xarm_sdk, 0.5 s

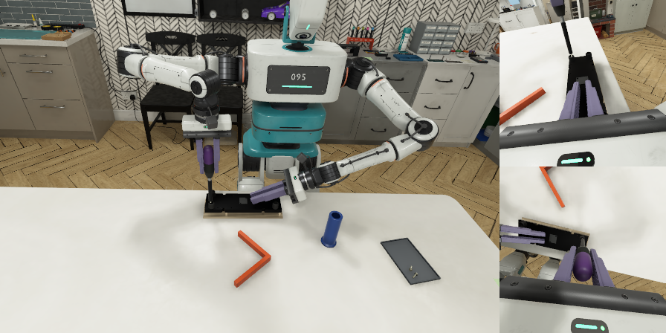R 378 -281 194, 1 0 -100, 9 -100 0, 31. L 349 -136 52, 0 -91 -42, -100 0 -1, 14. Base. Camera 1098 -203 718, -81 5 -58, 3 100 4
right.set_servo_cartesian([377.7, -281.0, 194.0, 179.7, -0.3, 5.2])
right.set_gripper_position(206)
left.set_servo_cartesian([349.0, -136.5, 51.8, -178.8, -65.2, -91.0])
left.set_gripper_position(92)
base.move(0.0, 0.0, 0.0)

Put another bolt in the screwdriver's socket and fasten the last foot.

right.set_servo_cartesian([378.6, -280.4, 187.5, 179.7, -0.2, 5.2])
right.set_gripper_position(138)
left.set_servo_cartesian([349.1, -135.3, 48.7, -178.9, -64.8, -90.9])
